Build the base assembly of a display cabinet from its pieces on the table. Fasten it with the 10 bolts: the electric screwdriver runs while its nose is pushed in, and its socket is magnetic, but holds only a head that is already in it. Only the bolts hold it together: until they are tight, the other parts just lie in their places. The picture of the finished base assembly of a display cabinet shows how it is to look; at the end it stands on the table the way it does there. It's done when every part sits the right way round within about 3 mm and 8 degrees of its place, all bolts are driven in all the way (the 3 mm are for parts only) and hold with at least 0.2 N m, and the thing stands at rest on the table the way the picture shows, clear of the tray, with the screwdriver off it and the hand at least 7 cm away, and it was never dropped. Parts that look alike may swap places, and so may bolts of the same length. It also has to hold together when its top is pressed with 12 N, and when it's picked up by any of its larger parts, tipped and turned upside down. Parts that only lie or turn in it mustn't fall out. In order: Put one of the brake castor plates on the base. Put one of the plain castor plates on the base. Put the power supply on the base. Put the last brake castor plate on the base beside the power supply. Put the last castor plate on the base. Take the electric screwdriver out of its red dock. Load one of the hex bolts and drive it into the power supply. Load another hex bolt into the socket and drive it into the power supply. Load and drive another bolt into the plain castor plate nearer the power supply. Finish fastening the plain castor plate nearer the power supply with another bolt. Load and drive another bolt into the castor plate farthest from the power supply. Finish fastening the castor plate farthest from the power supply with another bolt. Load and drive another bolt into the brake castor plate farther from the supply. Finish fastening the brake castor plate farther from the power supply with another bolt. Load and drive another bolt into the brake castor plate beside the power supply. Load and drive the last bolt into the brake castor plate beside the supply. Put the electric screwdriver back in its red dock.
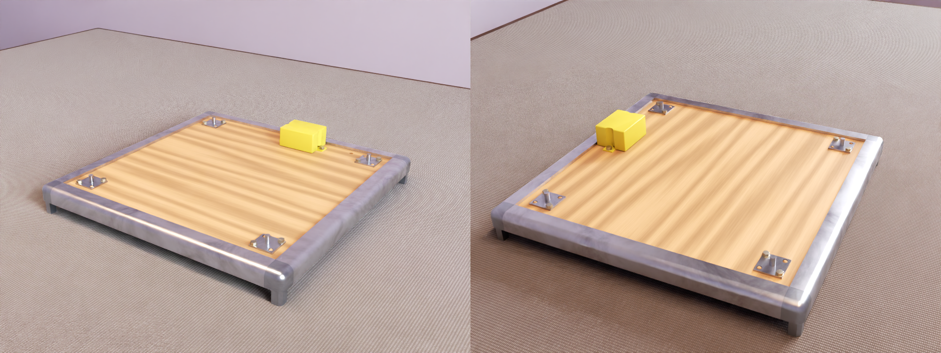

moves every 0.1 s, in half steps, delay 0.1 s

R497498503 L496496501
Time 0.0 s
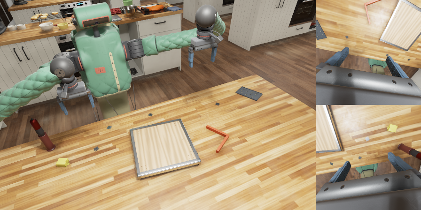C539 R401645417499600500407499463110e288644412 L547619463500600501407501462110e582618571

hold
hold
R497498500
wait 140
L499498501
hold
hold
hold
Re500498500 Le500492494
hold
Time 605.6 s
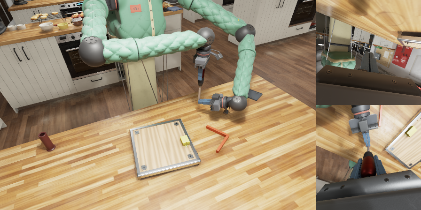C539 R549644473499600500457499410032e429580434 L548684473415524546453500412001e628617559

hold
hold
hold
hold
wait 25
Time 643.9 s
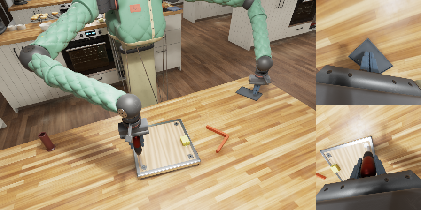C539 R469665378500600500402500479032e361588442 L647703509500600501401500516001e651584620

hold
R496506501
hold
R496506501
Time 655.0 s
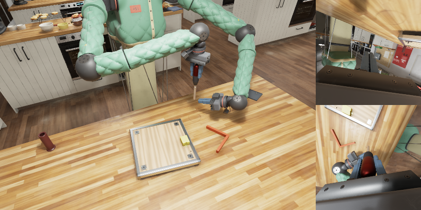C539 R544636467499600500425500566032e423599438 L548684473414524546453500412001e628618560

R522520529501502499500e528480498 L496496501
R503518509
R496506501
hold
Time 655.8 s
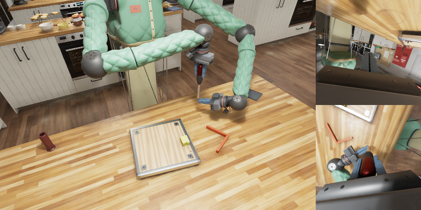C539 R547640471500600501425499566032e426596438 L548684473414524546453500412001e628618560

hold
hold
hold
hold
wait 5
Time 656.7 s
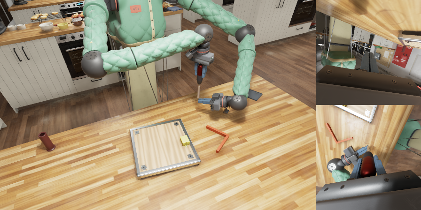C539 R547640471500600501425499566032e426596438 L548684473414524546453500412001e628618560

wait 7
R500498506
R505504511499502501500
R507508513
R504510510
R500508506
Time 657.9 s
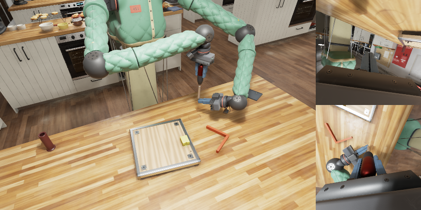C539 R549642472499600500426499567032e428597438 L548684473414524546453500412001e628618560

hold
hold
hold
hold
hold
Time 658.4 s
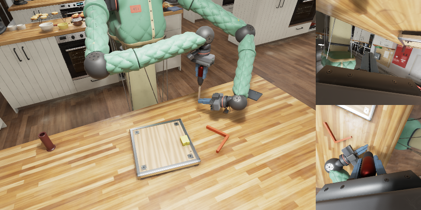C539 R549643473499600500426499567032e428598438 L548684473414524546453500412001e628618560

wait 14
R497496503499496499500
R497498503499484499500
R499502501500470500500
R499502501500464500500
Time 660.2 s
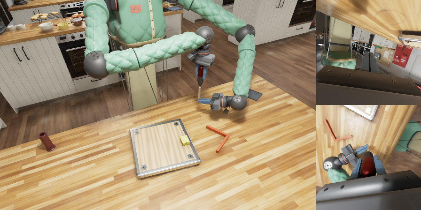C539 R549643473500600500419500558032e428597438 L548684473414524546453500412001e628618560

R500500500500462500500
R499498501500462500500
R499496501500460500500
R497496503499460499500
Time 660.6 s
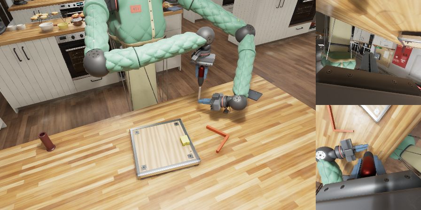C539 R549644473499600500406499533032e429594437 L548684473415525546453500412001e628618560

R496498504499462499500
R496498504500462497500
R496498501501462499500
R497496500500462500500
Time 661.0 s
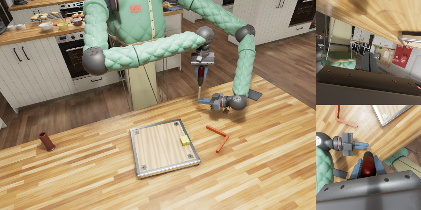C539 R549644473500600500400500505032e428591437 L548684473415525546453500412001e628618560

R497496500500462500500
R499498501500462500500
R499498501500462500500
R499496501499462499500
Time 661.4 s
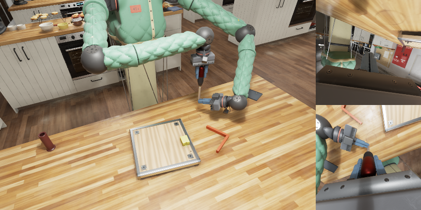C539 R549644473499600500403499477032e428589436 L548684473414525546453500412001e628618560

R499496501499462499500
R499496501500462500500
R499496501500462500500
R499496501499460499500
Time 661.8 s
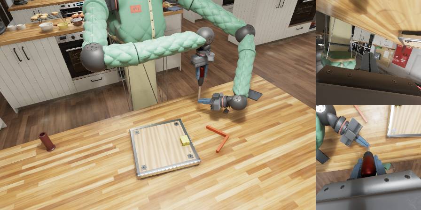C539 R549644473499600500413499451032e429587436 L548684473414524546453500412001e628618560

R497496503499462499500
R496498501500462497500
R496498501500460497500
R499498501500460500500
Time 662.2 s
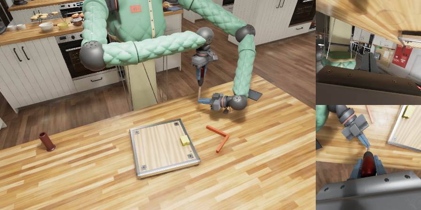C539 R549644473500600500431500428032e428585435 L548684473414525546453500412001e628618560

R499498501500462500500
R499498501499462499500
R499496501499464499500
R499496501499478499500
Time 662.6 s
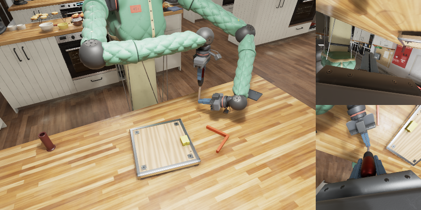C539 R549644473500600500453500412032e429582435 L548684473414525546453500412001e628618560

hold
hold
hold
Re507482499
hold
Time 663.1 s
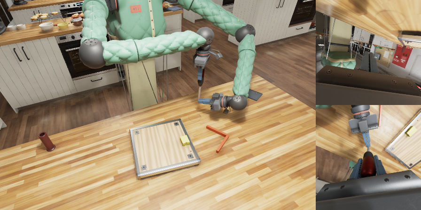C539 R549644473500600500456500410032e429581434 L548684473415525546453500412001e628618560

hold
hold
hold
hold
hold
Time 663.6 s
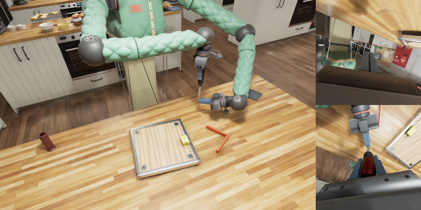C539 R549644473500600500456500410032e429579434 L548684473415525546453500412001e628618560

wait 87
R499496501499502499500
R496498501499516499500
R496498501500532497500
R497498500501538499500
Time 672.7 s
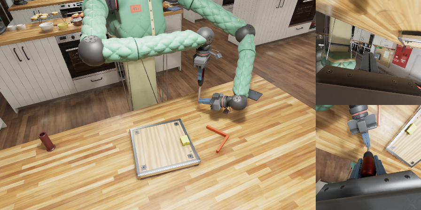C539 R549644473500600500446500416032e429580434 L548684473415525546453500412001e628618560

R499496501500538500500
R500496503499538499500
R498498504499538499500
R497498503499540499500
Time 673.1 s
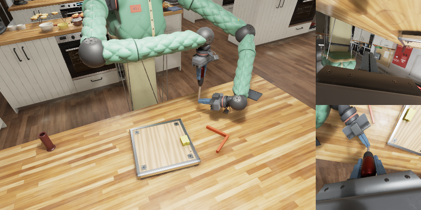C539 R549644473499600500425499434032e429582435 L548684473415525546453500412001e628618560

R496498501500540497500
R496498501501538499500
R497498500500538500500
R497498500500538500500
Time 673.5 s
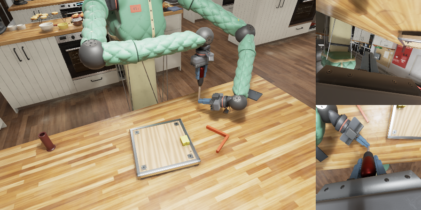C539 R549644473499600500409499458032e429584435 L548684473415525546453500412001e628618560

R497496500500538500500
R499496501499538499500
R497498503499538499500
R497498503499538499500
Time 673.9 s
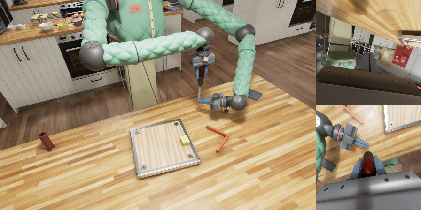C539 R549644473500600500401500485032e428585435 L548684473415525546453500412001e628618560

R499498501500540500500
R499498501500538500500
R499498501499538499500
R496496501499538499500
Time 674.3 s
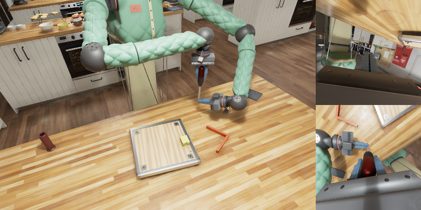C539 R549644473499600500401499514032e429588436 L548684473415525546453500412001e628618560

R497496500499538499500
R497498500500538500500
R499498501500538500500
R497498503499538499500
